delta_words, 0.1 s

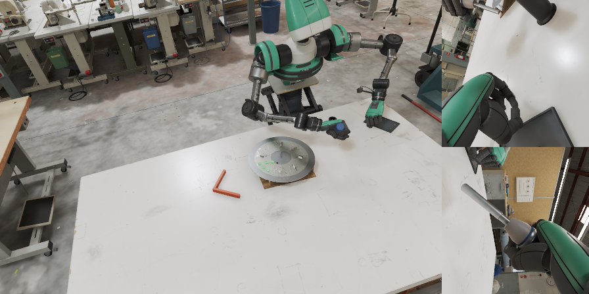R 448 929 1027, 55 53 -65, 84 -37 41, 0, tips 35 64 103, 20 37 69, 5 36 69, -9 32 65, -21 30 62. L 657 1051 1245, 19 95 -23, 67 4 74, 0, tips 18 -39 106, 19 -52 108, 6 -45 63, -10 -43 56, -22 -42 51. Base. Camera 1064, -8 66 75, 99 13 0

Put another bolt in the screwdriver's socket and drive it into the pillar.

R right 48 down 19 away 2 tipaway 6 ccw 3 tipright 3t499502499i501507488m500508489r499509487l500509486 L left 17 near 7 tipnear 3 cw 14 tipright 2t501495497i501505497m500501501r500500500l500500500
